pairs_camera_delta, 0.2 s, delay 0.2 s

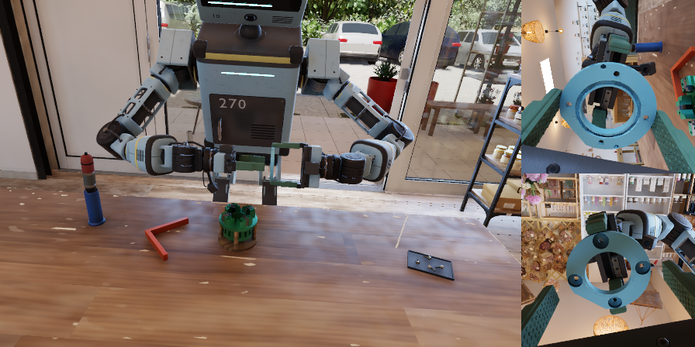R 0 -28 930, 100 6 0, 2 -19 98, 108. L 41 -25 931, -100 -5 1, -5 98 18, 93. Base. Camera 609, 5 -90 -44

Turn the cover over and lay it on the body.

R: position x=+21 y=+1 z=+1 rotation rx=-0.6 ry=+0.2 rz=-0.5 | L: position x=+0 y=-1 z=+0 rotation rx=+0.0 ry=-0.1 rz=+0.1 grip=-10 | base forward=+0 left=+0 turn_left=+0.0
